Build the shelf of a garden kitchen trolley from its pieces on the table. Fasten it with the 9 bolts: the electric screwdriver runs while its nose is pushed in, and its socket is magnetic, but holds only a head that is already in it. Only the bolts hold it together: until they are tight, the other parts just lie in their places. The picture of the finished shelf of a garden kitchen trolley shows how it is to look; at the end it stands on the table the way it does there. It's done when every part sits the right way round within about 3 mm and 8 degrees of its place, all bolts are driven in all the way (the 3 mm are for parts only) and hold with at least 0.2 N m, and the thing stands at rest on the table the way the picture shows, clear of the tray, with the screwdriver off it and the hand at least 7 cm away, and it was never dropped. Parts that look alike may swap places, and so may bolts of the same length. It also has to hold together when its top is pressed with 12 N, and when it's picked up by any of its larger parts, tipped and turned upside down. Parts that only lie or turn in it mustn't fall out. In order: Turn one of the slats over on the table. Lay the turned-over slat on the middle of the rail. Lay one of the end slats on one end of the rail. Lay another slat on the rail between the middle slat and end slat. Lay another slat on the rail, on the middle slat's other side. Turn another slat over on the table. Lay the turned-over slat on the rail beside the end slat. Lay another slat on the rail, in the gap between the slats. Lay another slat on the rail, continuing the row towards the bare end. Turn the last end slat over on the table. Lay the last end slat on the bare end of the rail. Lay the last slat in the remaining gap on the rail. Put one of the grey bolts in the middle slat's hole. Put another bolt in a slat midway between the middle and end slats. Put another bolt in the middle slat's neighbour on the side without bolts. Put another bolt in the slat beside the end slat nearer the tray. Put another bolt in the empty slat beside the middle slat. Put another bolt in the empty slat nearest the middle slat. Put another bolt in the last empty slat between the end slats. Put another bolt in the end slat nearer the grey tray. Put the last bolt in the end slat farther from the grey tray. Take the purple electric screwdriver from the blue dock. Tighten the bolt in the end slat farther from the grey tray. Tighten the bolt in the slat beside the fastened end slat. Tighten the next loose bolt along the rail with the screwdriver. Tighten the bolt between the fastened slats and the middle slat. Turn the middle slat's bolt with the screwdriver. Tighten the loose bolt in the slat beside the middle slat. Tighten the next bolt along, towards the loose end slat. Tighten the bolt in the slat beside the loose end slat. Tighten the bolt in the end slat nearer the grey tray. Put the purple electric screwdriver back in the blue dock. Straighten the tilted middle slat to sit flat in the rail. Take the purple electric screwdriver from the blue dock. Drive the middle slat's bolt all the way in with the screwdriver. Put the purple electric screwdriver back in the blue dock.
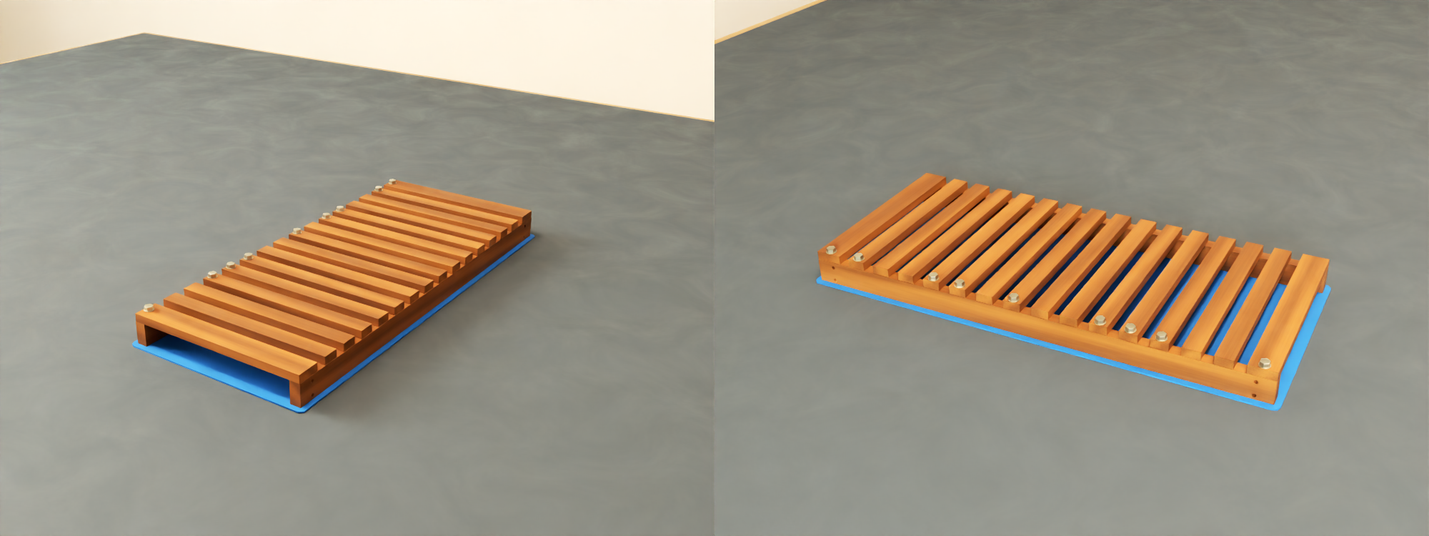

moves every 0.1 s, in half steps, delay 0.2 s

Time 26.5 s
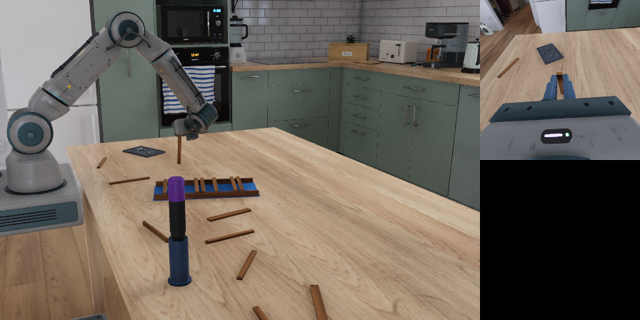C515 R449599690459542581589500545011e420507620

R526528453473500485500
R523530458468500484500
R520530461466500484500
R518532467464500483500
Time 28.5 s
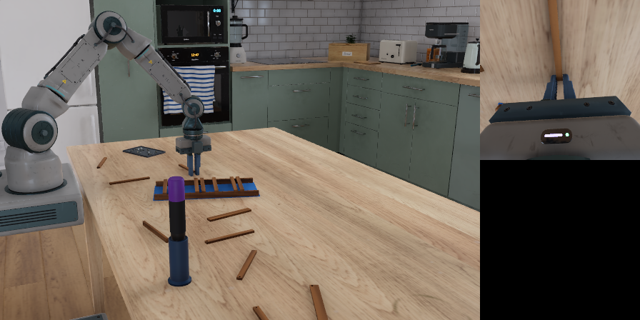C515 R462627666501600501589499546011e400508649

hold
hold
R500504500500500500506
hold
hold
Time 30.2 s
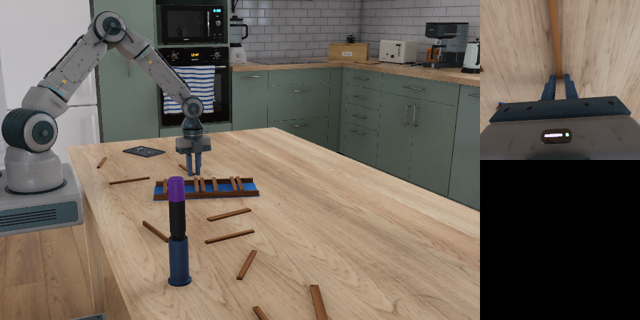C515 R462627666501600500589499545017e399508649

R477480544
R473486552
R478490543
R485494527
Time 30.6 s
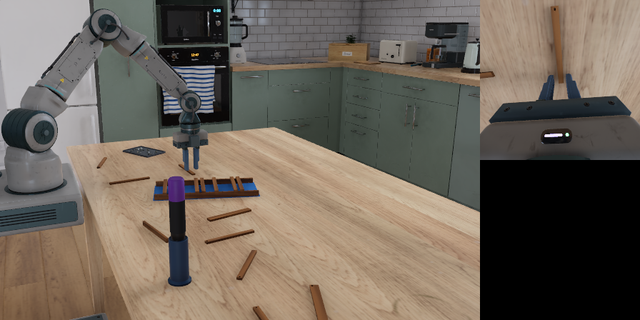C515 R458623673501600500589499546023e394506651

R495498511500500500505
hold
R500500500500500500497
hold
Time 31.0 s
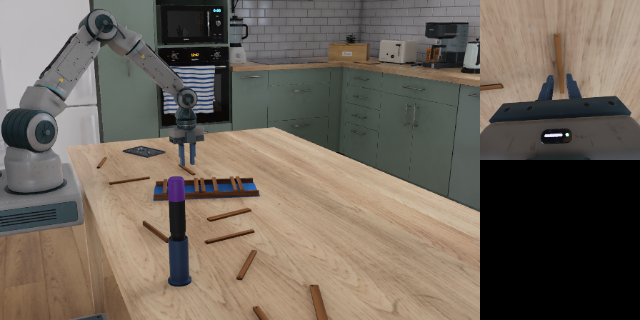C515 R455622679501600500589499546028e392507653

hold
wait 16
R501500499500500500503
R504504493
R508510486500500500494
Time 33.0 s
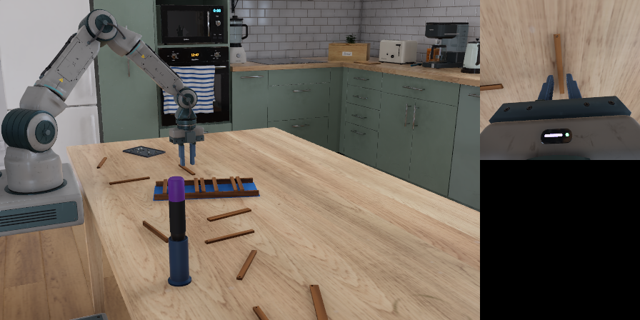C515 R455622678501600500589499546025e392507653

R511518483
R511520483
R507518490
R501512496
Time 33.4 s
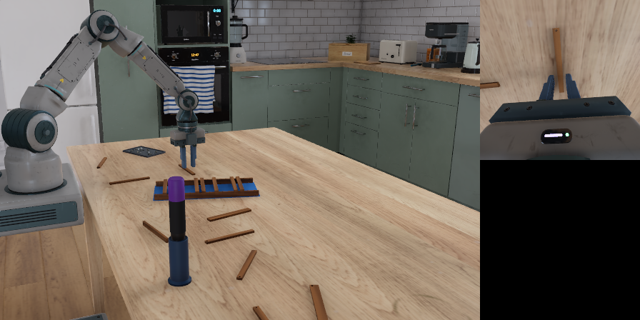C515 R457624676501600500589499546022e395508652

R500506500
hold
hold
hold
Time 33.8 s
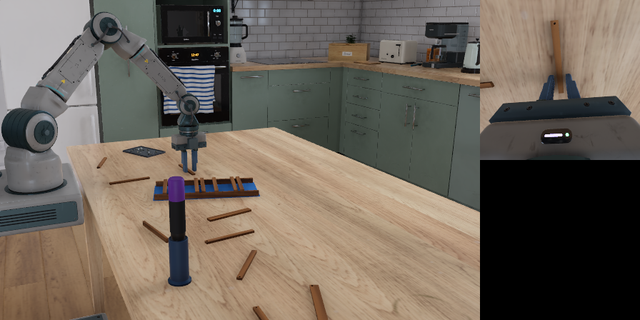C515 R457627675501600500589499546022e395509653

hold
hold
R500500500500500500487
hold
hold
hold
hold
R500500500500500500497
R500500500500500500507
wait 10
R500496500
R501490499
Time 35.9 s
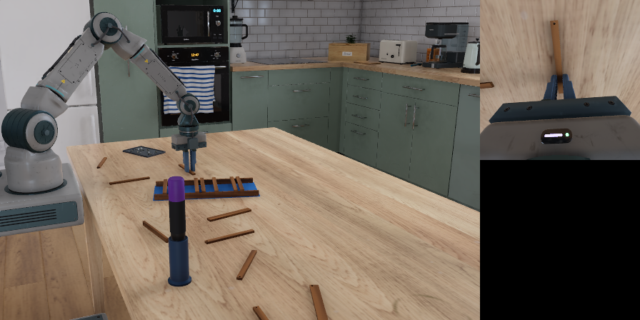C515 R457627675501600500589499546011e395509653

R501480499
R501470496
R505460486500502500500
R512454470500506500500
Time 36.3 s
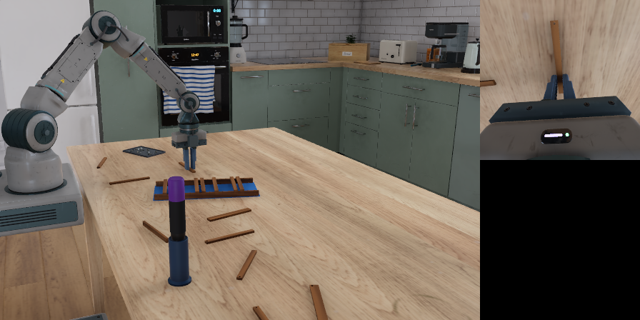C515 R457623675502600500589499546011e394507651

R520454450500510500500
R525458430500512500500
R532464417499514501500
R535470411499516501500e511486469
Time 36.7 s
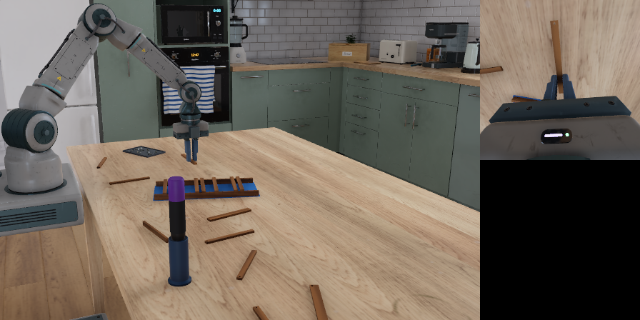C515 R461613665502600500592498540011e393501645

R537478409500518500500
R536484404500518500500
R536494404500518500500
R536506404500518500500
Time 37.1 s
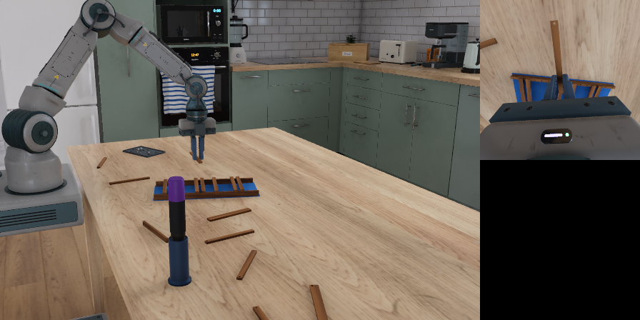C515 R469608645501600500596499528011e397498638

R533518407500516500500
R532524411499516499500
R525526427499514499500
R518524449500510500500
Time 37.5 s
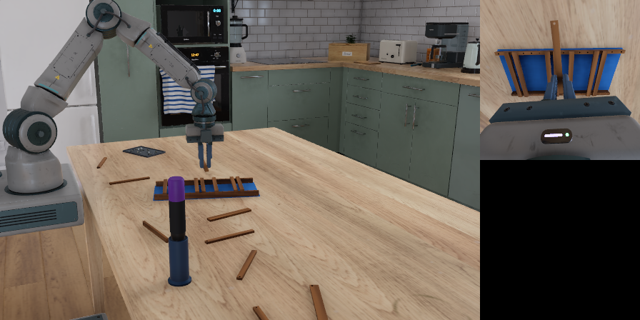C515 R476611625501600500599499516011e404500632

R512520467500506500500
R504516484
R500510497
R500504500
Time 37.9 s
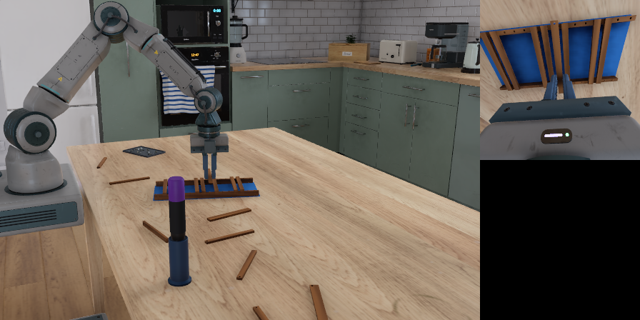C515 R478616617501600499599499511011e409502630

hold
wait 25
R500504500
R500510500
R497516500
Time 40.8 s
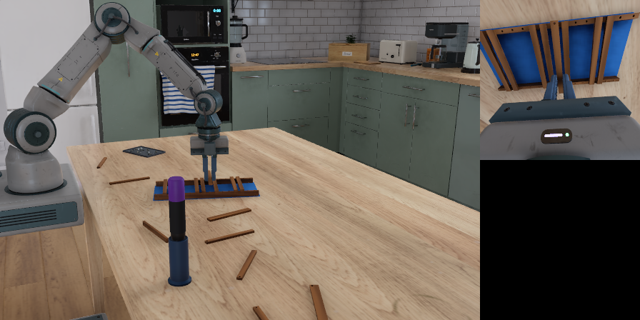C515 R478616617501600499599499511011e410503630

R497520500500498500500
R497518500
R500512500
R500508500
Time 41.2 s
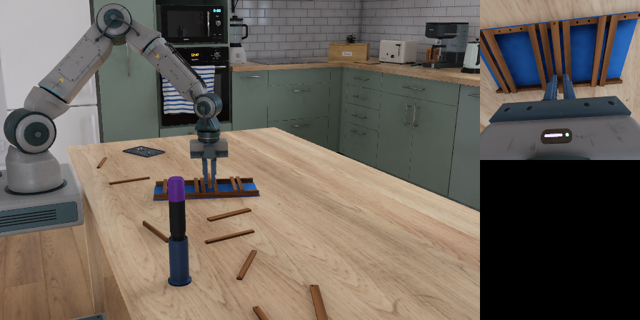C515 R478620617501600499599499512011e411504630

hold
R500502500
hold
hold
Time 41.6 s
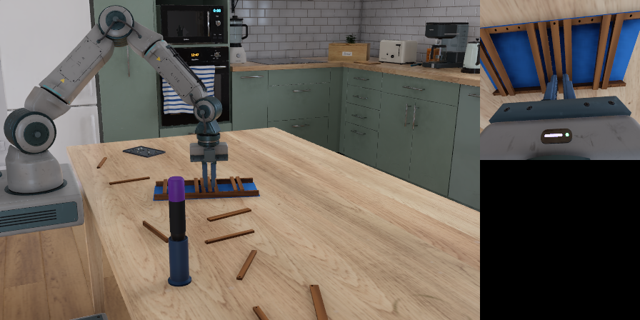C515 R478621617501600499599499512011e412505630

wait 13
R500500500500500500515
R500500500500500500504
hold
hold
hold
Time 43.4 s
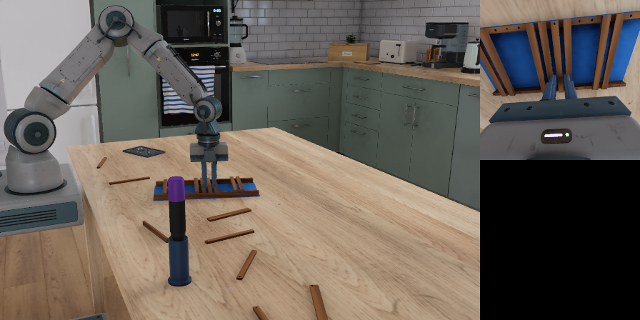C515 R478621617501600499599499512015e412505630

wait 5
R500496500
R500494500
R500494500
hold
hold
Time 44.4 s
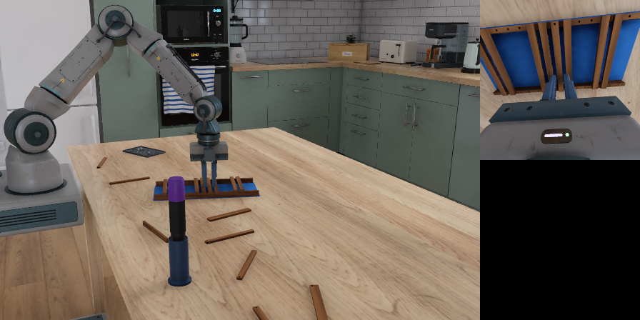C515 R478621617501600499599499512015e412504630

R500500500500500500492
hold
hold
hold
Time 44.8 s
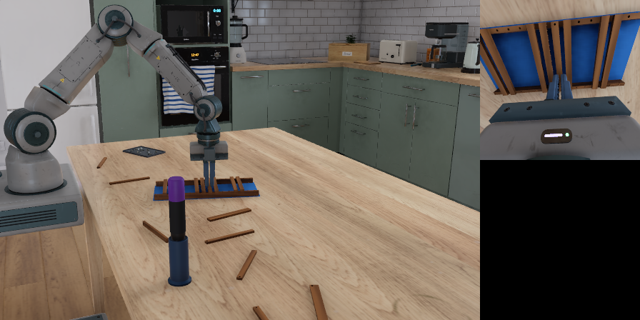C515 R478620617501600499599499512004e412504630

hold
R500504500
R500508500
R500510500
R500508500
R500506500
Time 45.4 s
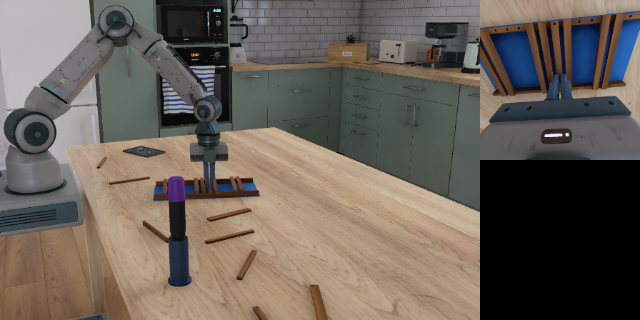C515 R478622617501600499599499512004e412505630

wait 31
R499500501
R500492500
R501478499500496500500
R505466491500488500505
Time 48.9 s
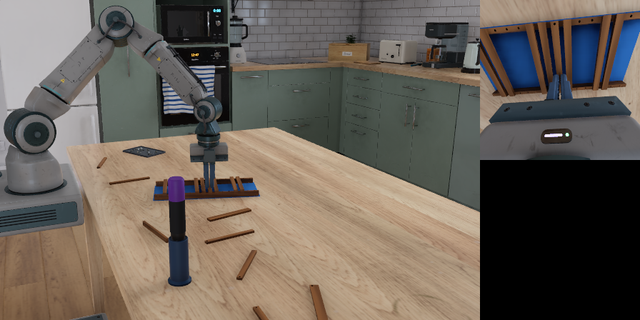C515 R478621617501600499599499512004e412505630

R509464481500474500500
R513468471500462500505
R517476464500450500500
R520482461500442500504
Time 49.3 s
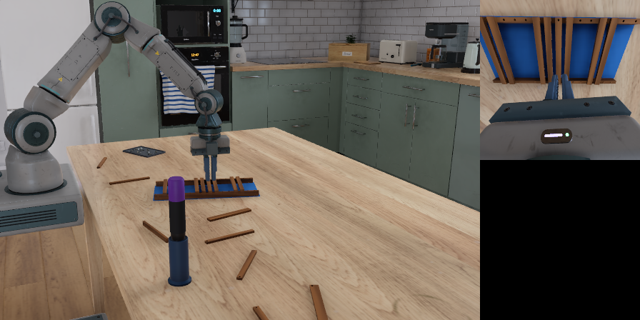C515 R480614614502600500596498529012e410501626

R523486458500438500500
R522488457500438500505
R522490457500438500500
R522492457500436500505
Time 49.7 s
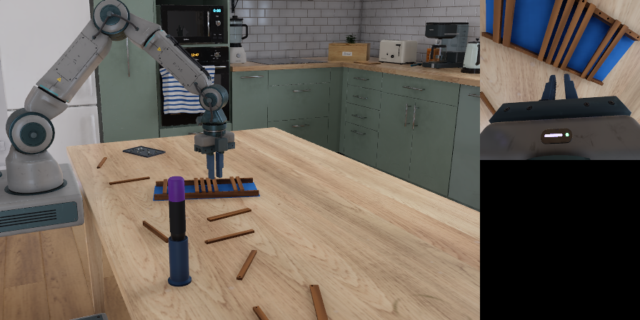C515 R484611606502600500574498567021e413500617

R523496458500436500500
R523502458500438500505
R523504458500438500500e522510471
R522504457500436500505
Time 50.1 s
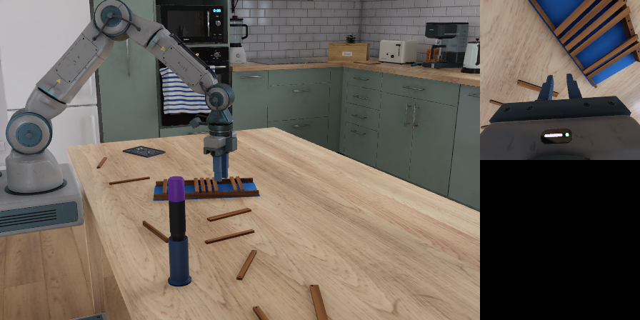C515 R488610597501600501536498593031e417501609

R523506456500436500500
R523508456500438500505
R524512457500438500500
R524514460499438499505
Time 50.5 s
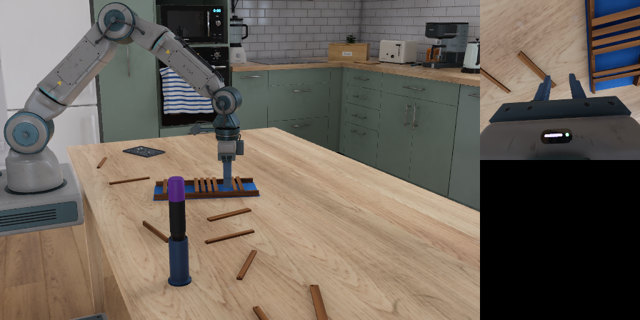C515 R493611588500600502490498600041e421503601

R519516463499444499500
R513512469500454500500
R509508476500468500500
R507506484500480500500
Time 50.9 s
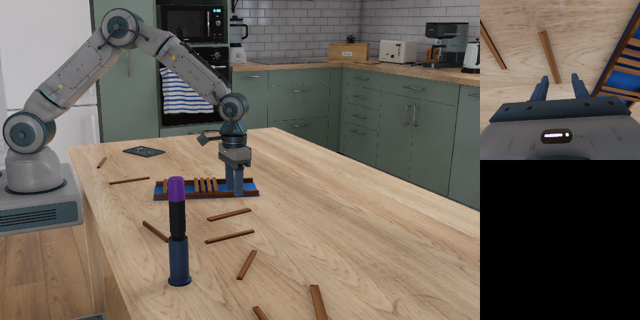C515 R496614580500600502451499587046e425507594

hold
hold
hold
R500500500
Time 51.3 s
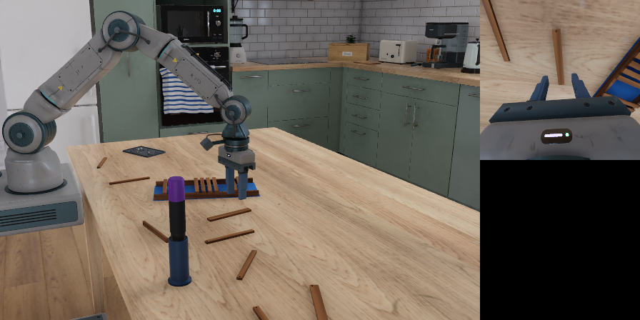C515 R497615578500600502444499583046e426508592

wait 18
R500502500500500500496
R501508501
R501516501500498500492
R504530504
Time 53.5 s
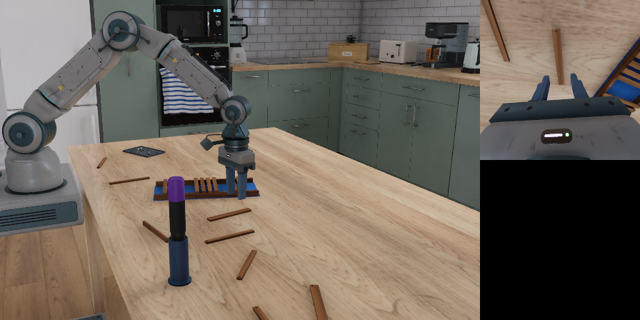C515 R497615578500600502444499583042e426508592

R507542504500500500495
R507544504
R503536503
R501526501
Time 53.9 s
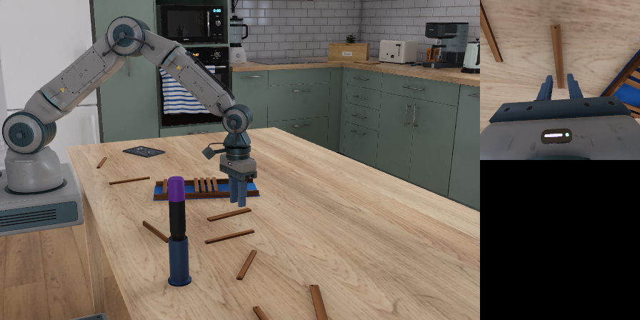C515 R499623579500600502444499583029e430512592

R499516501
R499510501
R500506500
hold
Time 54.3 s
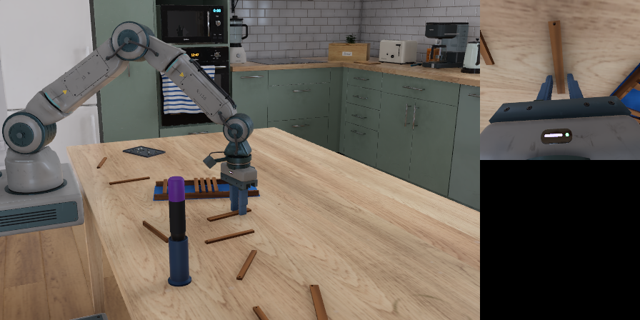C515 R499627579500600502444499583029e431514592

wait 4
R501500501
R501496501
R500492500
hold
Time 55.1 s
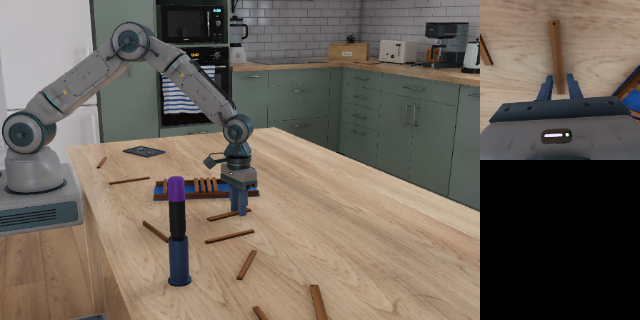C515 R499627579500600502444499583029e431514592

hold
hold
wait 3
R500500500500500500485
hold
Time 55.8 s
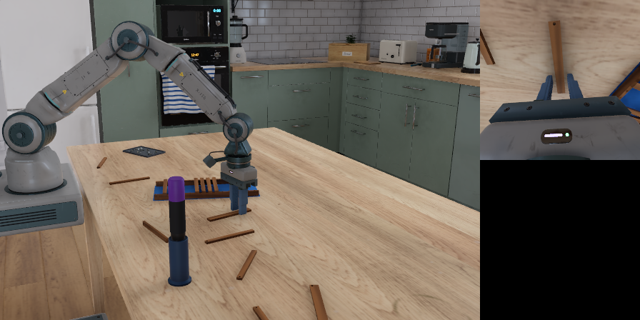C515 R499626579500600502444499583029e431514592

hold
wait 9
R501494501
R501486501
R499474501
